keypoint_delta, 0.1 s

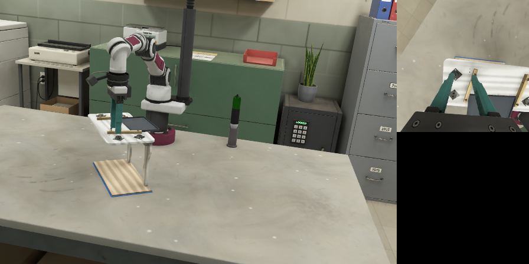R -222 444 1303, -1 100 1, -44 -1 90, 43. Camera 669, 3 32 95, 100 -9 0

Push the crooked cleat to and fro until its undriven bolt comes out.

R500500500516500467484500533
